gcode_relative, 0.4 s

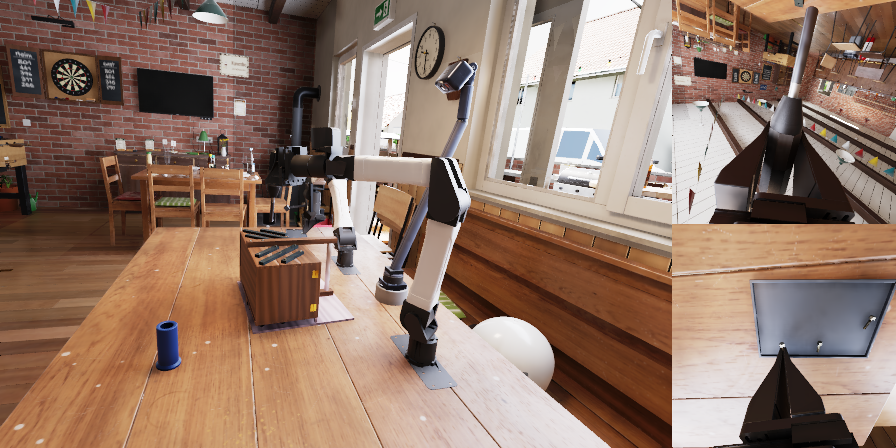R 150 -682 26, 0 1 -100, 14 -99 -1, 1. L 371 -59 349, 65 -75 -9, 76 65 -2, 34. Camera 474 923 483, -28 -93 -24, -96 27 7

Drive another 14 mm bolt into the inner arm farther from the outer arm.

T1 G91 G1 X56.8 Y37.2 Z33.3 A2.4 B-3.8 C7.6 S0.0
T2 G91 G1 X-53.2 Y49.6 Z61.9 A-2.6 B-8.3 C-8.5 S22.7
